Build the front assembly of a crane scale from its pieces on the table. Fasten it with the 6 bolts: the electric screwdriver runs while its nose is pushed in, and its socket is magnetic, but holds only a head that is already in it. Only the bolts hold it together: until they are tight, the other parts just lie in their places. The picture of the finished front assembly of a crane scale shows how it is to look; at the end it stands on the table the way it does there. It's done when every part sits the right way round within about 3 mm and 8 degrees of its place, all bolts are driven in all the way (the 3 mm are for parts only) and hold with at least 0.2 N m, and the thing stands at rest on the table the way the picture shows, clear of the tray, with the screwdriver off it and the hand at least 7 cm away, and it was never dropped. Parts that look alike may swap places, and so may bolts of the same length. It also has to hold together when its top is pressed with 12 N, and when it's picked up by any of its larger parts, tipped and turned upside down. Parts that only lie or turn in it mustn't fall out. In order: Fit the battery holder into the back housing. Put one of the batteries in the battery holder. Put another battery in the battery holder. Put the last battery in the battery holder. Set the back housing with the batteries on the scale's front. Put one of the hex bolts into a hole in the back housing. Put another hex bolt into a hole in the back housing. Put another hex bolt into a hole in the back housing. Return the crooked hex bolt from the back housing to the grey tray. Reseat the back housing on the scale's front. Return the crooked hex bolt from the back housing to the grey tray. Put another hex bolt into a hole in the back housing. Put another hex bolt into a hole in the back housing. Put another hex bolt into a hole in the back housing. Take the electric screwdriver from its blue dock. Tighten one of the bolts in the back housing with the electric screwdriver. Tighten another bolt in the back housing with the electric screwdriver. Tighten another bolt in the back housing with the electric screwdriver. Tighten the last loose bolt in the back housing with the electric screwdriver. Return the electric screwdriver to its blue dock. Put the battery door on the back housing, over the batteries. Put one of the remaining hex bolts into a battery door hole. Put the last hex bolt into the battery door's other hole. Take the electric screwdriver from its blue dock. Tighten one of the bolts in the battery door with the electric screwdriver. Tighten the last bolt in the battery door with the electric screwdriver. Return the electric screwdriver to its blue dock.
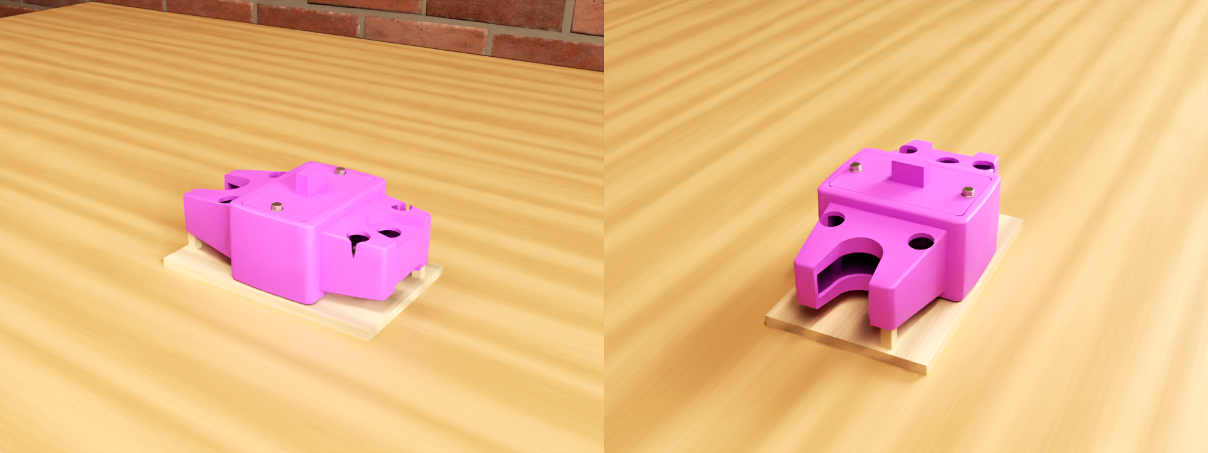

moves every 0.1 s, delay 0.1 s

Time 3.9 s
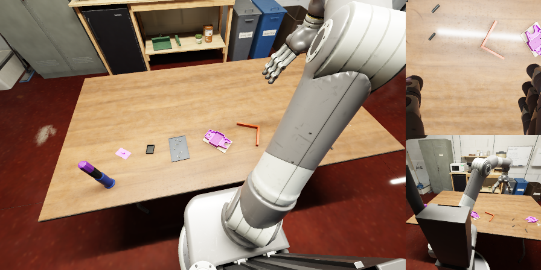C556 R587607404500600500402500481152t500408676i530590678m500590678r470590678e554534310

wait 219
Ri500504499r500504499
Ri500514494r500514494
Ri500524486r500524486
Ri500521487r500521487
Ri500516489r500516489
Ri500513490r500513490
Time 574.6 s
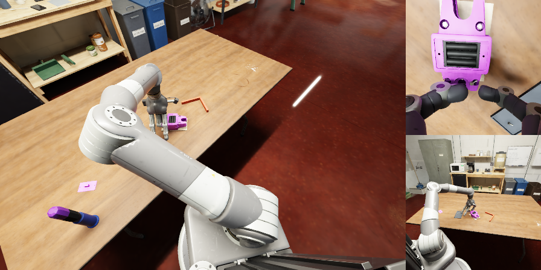C556 R443675391500600500504500400014t500480658i530622660m500517660r470624658e453572299

Ri500504496
Ri500501499
hold
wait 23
R500503500
R500505501
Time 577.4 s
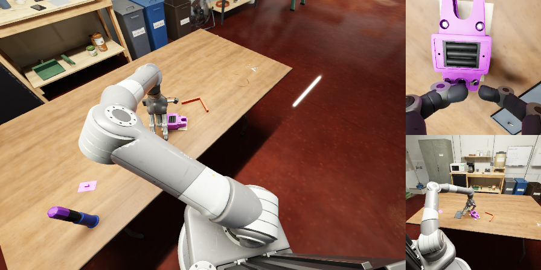C556 R443676391500600500504500400014t500480658i530625657m500517660r470624658e452573299

R500505501
R500504500
R501503499
hold
R500500500
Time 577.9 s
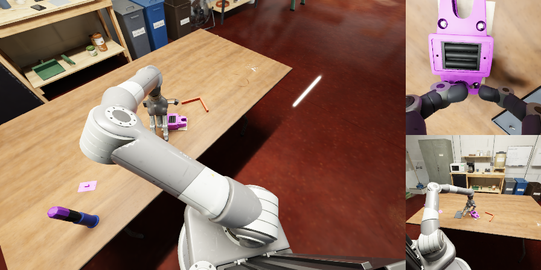C556 R443678391500600500504500400014t500480658i530625657m500517660r470624658e452573300

hold
hold
hold
hold
hold
hold
hold
hold
hold
hold
hold
R501499500
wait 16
R501503500
R501504500
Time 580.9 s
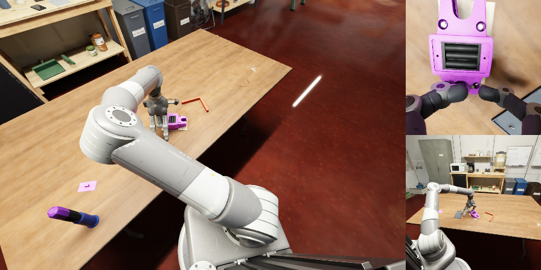C556 R443677391500600500504500400014t500480658i530625657m500517660r470624658e452574300

R500503500e501505500
hold
R500499500
hold
hold
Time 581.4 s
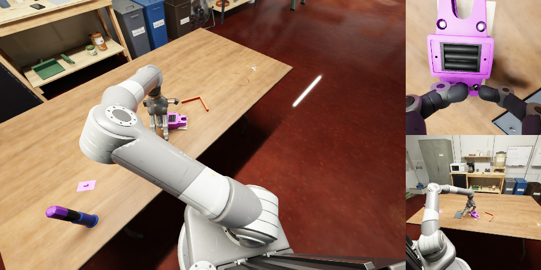C556 R444677391500600500504500400014t500480657i530625657m500517660r470624658e452573300

hold
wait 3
Rt500505500m500495500
hold
Rm500495500
Rt500504500m500495500
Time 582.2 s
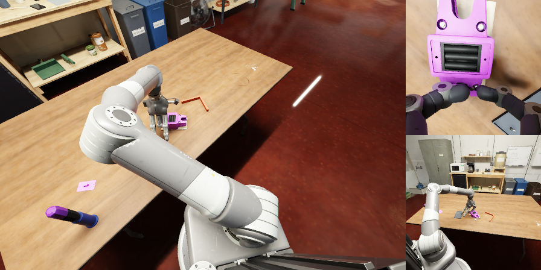C556 R444677391500600500504500400007t500483658i530625657m500514660r470624658e452573300

Rm500495500
Rt500504500m500495500
Rt500504500
Rt500504500
Rt500501499i500498502m500497498r500499500
